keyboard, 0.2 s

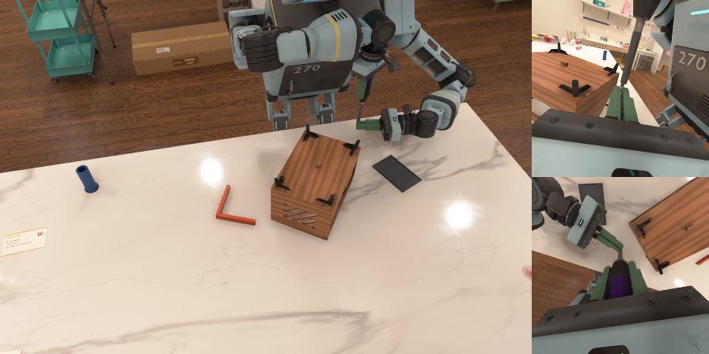R 292 750 974, 1 100 0, -70 1 -72, 29. L 302 886 972, -100 7 6, 6 0 100, 2. Base. Camera 1082, -1 76 65, 100 1 0

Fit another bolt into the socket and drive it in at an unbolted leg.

R> f3 x29 L> z3
